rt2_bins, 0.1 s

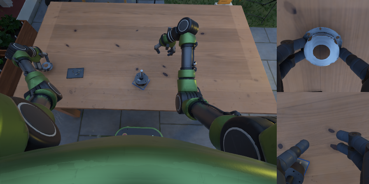R 626 -140 142, 13 -1 -99, -7 -100 0, 45, tips 0 -32 145, 12 30 147, -12 31 147. L 571 655 40, -1 10 -100, 100 -9 -2, 53, tips 0 34 145, 12 -35 146, -12 -36 146. Base. Camera 90 4 825, 36 1 -93, 3 -100 0

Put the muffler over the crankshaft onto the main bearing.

0 129 127 128 128 128 127 163 128 128 128 128 128 128 128 128 128 129 121 130 141 130 108 179 128 128 128 128 128 128 128 128 128 128 128 128
